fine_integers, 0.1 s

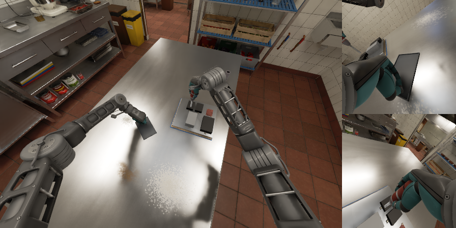R 682 -129 964, -2 1 -100, 98 20 -2, 27, tips 15 23 124, 23 64 125, 6 66 126, -10 43 56. L 585 202 769, -1 -2 -100, 27 96 -2, 0, tips 17 -39 106, 19 -52 108, 7 -45 64, -10 -41 57. Base. Head 0 58. Camera 228 0 1476, 52 0 -85, 0 -100 0
68186,-12906,96369,-19757,-24136,27,2680,1468,2323,12389,2339,6391,12511,571,6616,12577,-1022,4286,5576,58537,20175,76916,-4239,-31099,368,0,1744,-3916,10626,1909,-5177,10817,656,-4458,6359,-971,-4122,5711,0,0,0,14,10191

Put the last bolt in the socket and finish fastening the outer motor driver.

68221,-12909,96498,-19758,-24146,28,1142,1717,5426,11214,2158,5188,12112,543,5002,11916,-1014,4204,5622,58535,20175,77516,-4232,-31092,370,0,1751,-4122,10517,1907,-4885,10607,656,-4459,6559,-1050,-4264,5741,1,-1,0,12,10201
